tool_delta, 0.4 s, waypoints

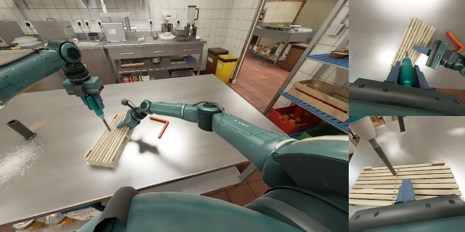R -298 462 431, -82 56 -7, -8 0 100, 0. L -334 302 397, 0 100 1, 100 0 9, 35. Base. Head -21 42. Camera 523, 0 67 74, 100 0 0

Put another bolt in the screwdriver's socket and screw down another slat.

L500500502500500500465 B500500500
